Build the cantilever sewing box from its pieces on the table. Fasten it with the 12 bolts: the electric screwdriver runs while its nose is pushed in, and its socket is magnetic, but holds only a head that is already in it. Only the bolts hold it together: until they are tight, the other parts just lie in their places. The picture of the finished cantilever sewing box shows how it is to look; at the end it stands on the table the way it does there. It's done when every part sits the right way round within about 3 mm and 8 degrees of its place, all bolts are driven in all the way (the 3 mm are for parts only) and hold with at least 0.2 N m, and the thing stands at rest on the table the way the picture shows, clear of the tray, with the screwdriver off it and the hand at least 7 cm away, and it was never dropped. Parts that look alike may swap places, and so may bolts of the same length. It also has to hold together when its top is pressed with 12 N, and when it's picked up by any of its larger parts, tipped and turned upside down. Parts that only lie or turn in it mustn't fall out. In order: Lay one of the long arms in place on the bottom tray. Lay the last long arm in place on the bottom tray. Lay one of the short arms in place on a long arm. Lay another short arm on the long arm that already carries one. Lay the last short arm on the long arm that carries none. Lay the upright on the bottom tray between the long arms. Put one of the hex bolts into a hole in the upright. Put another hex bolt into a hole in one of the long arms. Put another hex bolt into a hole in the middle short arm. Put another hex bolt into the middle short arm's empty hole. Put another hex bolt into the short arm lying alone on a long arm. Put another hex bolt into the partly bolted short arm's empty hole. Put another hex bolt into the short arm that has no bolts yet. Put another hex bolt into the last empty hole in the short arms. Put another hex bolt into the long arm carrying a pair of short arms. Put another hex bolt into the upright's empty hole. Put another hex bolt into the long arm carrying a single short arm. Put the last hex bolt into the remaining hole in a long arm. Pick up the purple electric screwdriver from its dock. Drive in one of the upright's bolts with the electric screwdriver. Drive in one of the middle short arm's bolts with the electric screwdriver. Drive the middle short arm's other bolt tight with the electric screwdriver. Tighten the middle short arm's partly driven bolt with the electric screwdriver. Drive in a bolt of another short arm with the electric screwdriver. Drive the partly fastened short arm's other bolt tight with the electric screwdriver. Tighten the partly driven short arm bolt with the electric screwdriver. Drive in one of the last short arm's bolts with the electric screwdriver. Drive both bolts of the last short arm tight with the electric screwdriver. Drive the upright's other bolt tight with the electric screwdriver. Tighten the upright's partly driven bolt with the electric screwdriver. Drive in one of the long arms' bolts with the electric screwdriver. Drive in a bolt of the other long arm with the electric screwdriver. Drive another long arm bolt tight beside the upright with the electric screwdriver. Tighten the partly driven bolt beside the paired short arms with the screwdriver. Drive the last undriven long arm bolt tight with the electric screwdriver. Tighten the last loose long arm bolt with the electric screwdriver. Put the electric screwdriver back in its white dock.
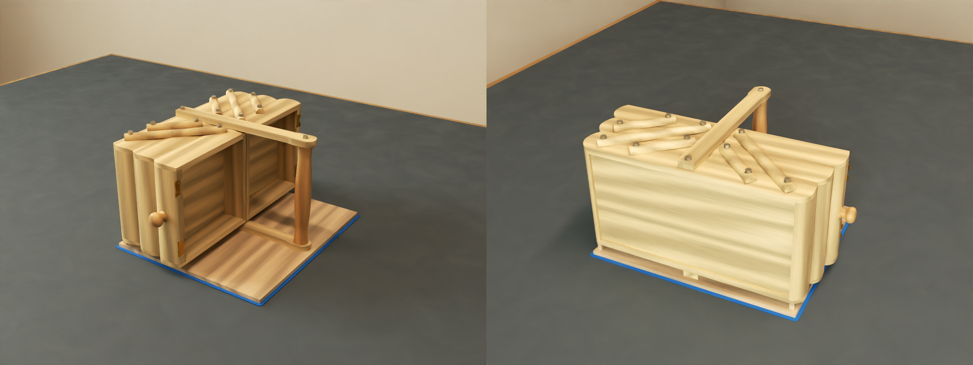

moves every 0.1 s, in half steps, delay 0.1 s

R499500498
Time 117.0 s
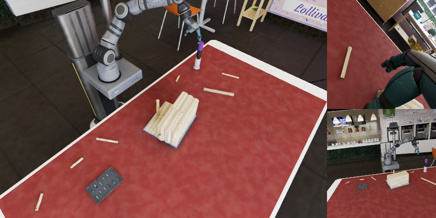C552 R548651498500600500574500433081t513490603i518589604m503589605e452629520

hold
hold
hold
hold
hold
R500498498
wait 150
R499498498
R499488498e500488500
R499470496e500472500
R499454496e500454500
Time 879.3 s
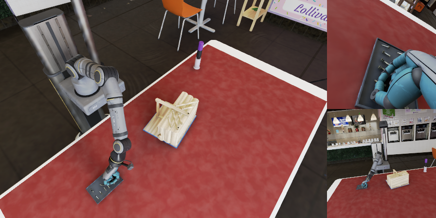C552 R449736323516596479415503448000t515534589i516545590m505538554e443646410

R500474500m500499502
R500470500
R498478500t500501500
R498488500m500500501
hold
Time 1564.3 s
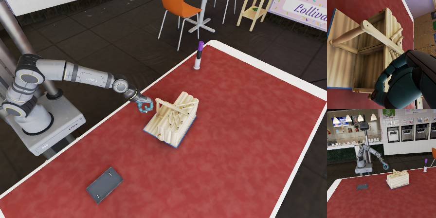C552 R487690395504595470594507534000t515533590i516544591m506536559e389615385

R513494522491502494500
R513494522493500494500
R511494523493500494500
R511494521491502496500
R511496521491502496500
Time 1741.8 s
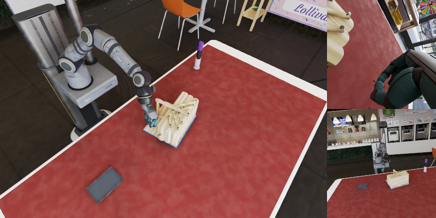C552 R493686375474594480563501423000t515534590i516544591m505537559e427620450

R572496579484462515500
R567498573485464513500
R562500568483464510500
R559502565484466508500
R553506562484468508500t499501499
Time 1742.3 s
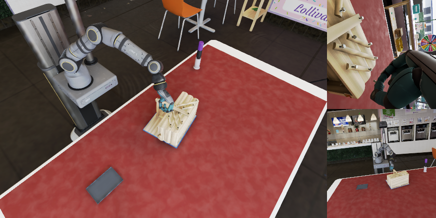C552 R510685392472587460583501445000t515534590i516544591m505537559e431623458

R550508557484470507500
R547510552484470507500
R542514547485472505500t500501500
R539516542485472505500
R531522534487476503500
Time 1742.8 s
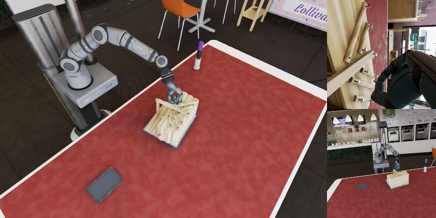C552 R521686405479579443594501466000t515534590i516544591m505537559e434627464

R521528524489482502500
R509524512494490501500
R505514505i500498499
R500504500500498500500
hold
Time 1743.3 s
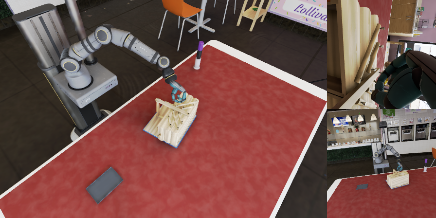C552 R526691410486574435598500479000t515534590i516544591m505537559e436630468

hold
hold
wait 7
R498498500498500501500
R498498500491500502500e504508517
R498498500487500503500
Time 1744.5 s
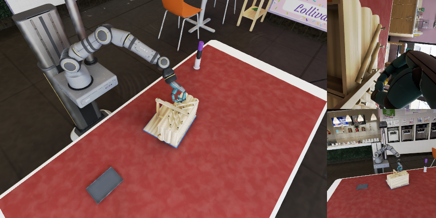C552 R526691410485574434598501479000t515534590i516544591m505537559e436630468

R500498502487500503500
R500498500487500503500
R500498500487500503500
R500498502485500503500
R500498502485500503500
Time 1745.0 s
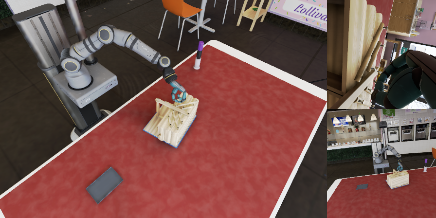C552 R526691410484566427598501479000t515534590i516544591m505537559e437632472

R498500501487500503500
R498498500487500503500
R498498500487500503500
R500498502485500503500
R500498500485500503500
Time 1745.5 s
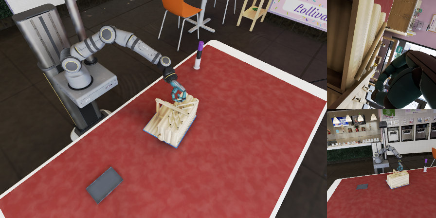C552 R526690411482557420598501479000t515534590i516544591m505537559e438635476

R500498502487500503500
R498498500487500503500
R498498501487500501500
R498500501485500503500
R498498500485500503500
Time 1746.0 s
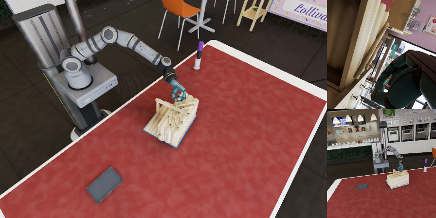C552 R526690411481548414598500479000t515534590i516544591m505537559e439638479

R500500500487500503500
R500498500487500503500
R498498500487500503500
R498500501487500503500
R498498500489500502500
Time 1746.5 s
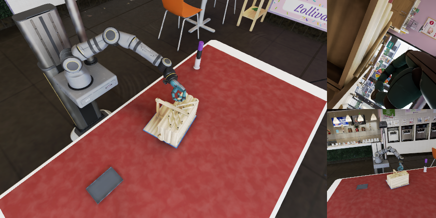C552 R526690411480538410598500479000t515534590i516544591m505537559e440642482

R500500500
hold
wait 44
R499500498
R499510498
R499518498
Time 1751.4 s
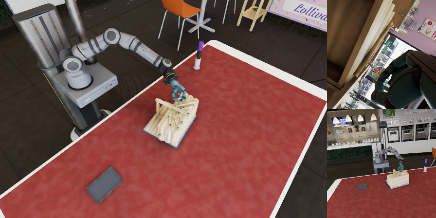C552 R526690411480535408598500479000t515534590i516544591m505537559e440644484

R499524498
R500522498
R500520498
R499516498
hold
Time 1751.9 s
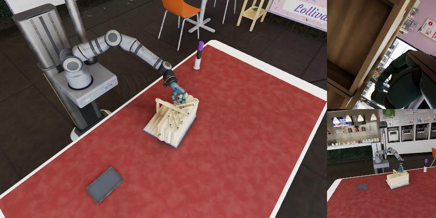C552 R526694411480535408598500479000t515534590i516544591m505537559e441647484

hold
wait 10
R500502498
R499504498
hold
hold
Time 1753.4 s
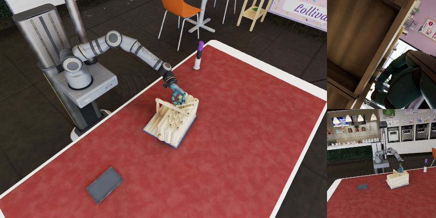C552 R526696411480535408598500479000t515534590i516544591m505537559e441648484

hold
hold
hold
hold
hold
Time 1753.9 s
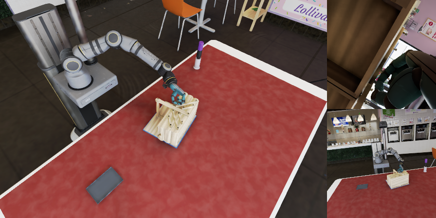C552 R526696411480535408598500479000t515534590i516544591m505537559e441648484

hold
hold
hold
hold
hold
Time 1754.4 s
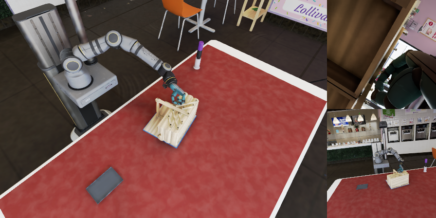C552 R526696411480535408598500479000t515534590i516544591m505537559e441648484

hold
hold
hold
hold
hold
hold
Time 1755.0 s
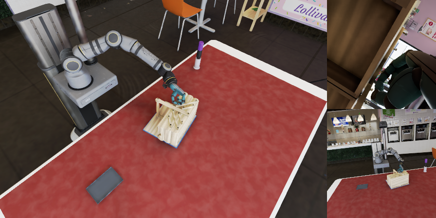C552 R526696411480535408598500479000t515534590i516544591m505537559e441648484

hold
hold
hold
hold
hold
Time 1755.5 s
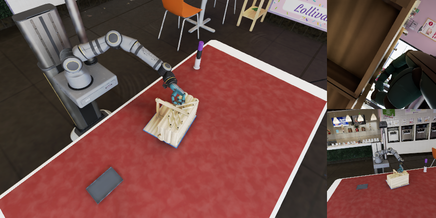C552 R526696411480535408598500479000t515534590i516544591m505537559e441648484

hold
hold
hold
hold
hold
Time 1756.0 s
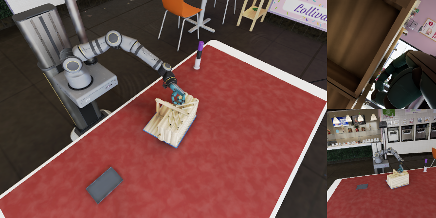C552 R526696411480535408598500479000t515534590i516544591m505537559e441648484

hold
hold
hold
hold
hold
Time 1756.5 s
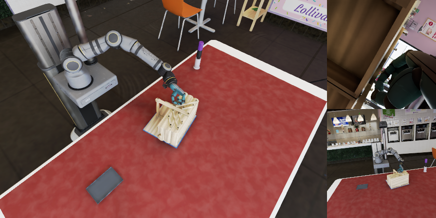C552 R526696411480535408598500479000t515534590i516544591m505537559e441648484

hold
hold
hold
hold
hold
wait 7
